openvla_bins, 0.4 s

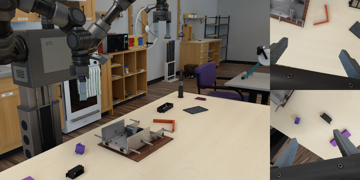R -205 13 1017, -1 95 32, 25 31 -92, 76. L 147 -293 1366, 4 98 21, 60 -19 78, 110. Base. Camera 602, -2 -97 -26

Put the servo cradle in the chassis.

115 179 124 129 207 151 176 128 128 128 128 128 128 255 128 128 128
